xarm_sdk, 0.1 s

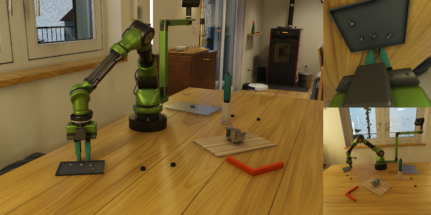R -12 -436 773, 0 0 -100, -84 -54 0, 20. Camera 716 -1305 1244, -43 87 -26, 90 45 1
arm.set_servo_cartesian([-11.5, -436.1, 773.1, -179.7, 0.0, -57.1])
arm.set_gripper_position(181)

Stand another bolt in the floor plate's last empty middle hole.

arm.set_servo_cartesian([-11.6, -436.2, 773.1, -179.7, 0.0, -57.1])
arm.set_gripper_position(167)
